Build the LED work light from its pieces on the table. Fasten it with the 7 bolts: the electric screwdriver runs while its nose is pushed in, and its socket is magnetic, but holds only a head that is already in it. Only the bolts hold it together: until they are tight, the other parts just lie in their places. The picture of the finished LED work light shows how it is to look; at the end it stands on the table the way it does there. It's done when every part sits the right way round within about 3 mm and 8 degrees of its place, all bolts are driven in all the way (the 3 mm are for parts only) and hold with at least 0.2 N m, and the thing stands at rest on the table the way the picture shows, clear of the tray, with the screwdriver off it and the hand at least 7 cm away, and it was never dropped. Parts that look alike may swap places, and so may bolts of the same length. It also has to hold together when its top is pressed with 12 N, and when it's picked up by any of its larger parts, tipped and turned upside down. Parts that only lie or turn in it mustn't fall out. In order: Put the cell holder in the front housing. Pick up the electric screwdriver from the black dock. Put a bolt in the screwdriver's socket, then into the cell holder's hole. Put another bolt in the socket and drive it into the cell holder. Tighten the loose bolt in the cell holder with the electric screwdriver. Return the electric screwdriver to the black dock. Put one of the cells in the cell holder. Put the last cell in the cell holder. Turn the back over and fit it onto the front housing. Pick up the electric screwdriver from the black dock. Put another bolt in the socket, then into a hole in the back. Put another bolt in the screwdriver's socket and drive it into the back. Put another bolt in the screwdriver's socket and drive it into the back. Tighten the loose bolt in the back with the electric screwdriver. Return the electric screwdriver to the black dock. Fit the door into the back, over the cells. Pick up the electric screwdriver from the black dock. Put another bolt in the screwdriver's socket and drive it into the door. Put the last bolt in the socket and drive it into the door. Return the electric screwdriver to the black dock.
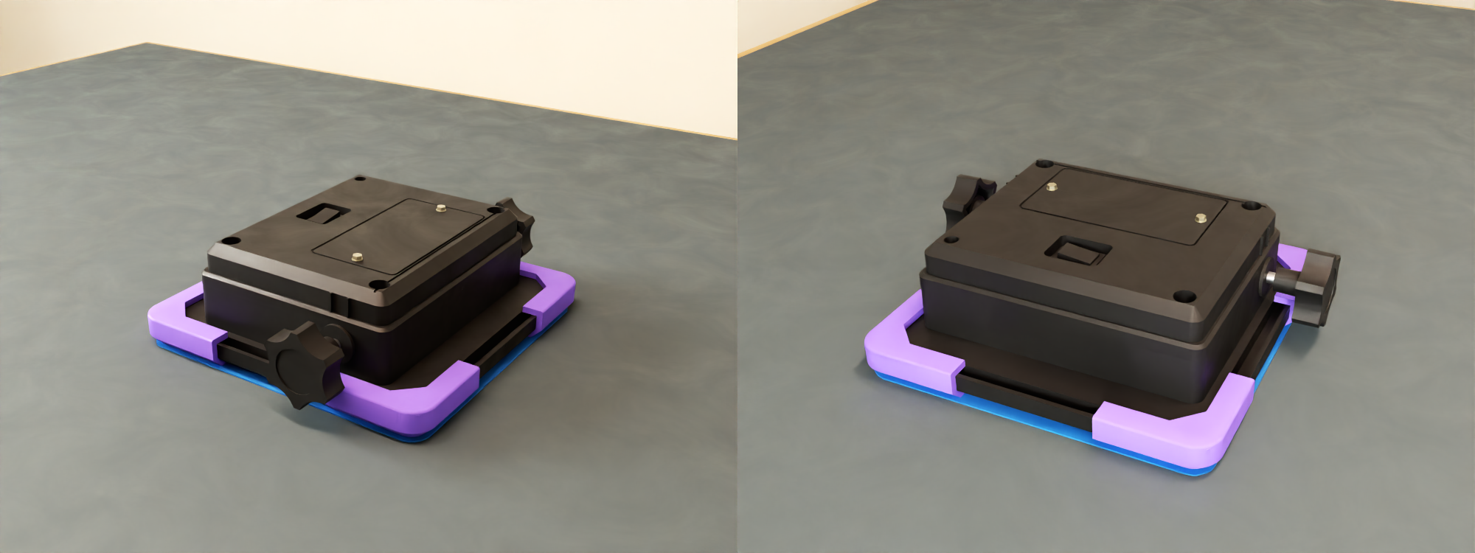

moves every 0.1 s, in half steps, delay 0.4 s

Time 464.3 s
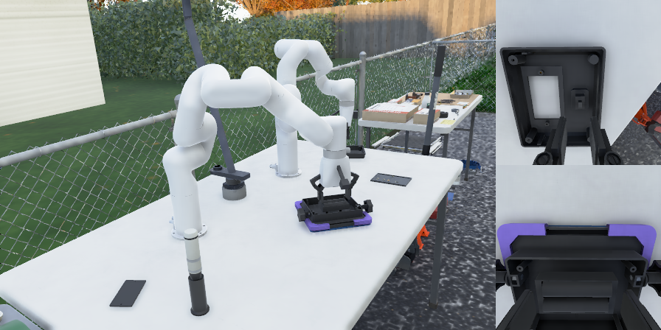C519 R564650579500600500401500485089e472540559 L619647770499600500519500598026e549530713

R494478487501446502500 L501536502
R494476487500446500500 L500530500
R496476489500446500500 L500524500
R496478487500446500500e488496489 L500516500
R496480487501444502500 L500508500
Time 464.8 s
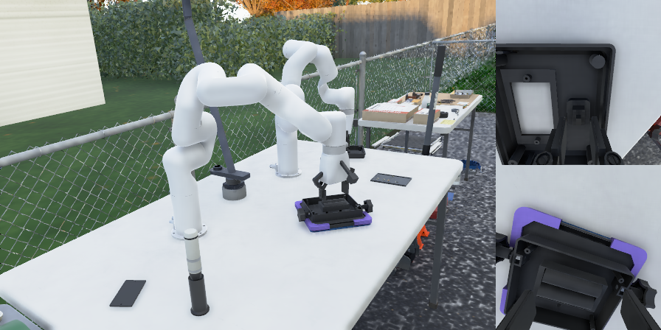C519 R563645577500600500414500450089e470538558 L619658771500600500518500598026e559533714

R495478485500444500500 L500504500
R494478489500444500500
R493476485500444500497
R492478484501444502500
R492476484501446502500 L500498500500500500474
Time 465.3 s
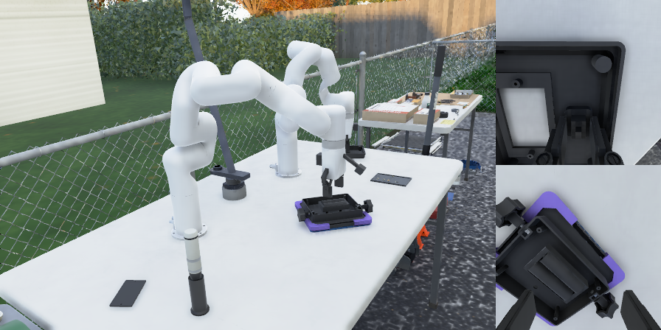C519 R562639573499600500448500415089e466537557 L619663771500600500518500598026e563534715

R493478485500446500500
R495478485500446500500
R492480484499444498500e482496496
R494478481502448493500
R496478482506452485500
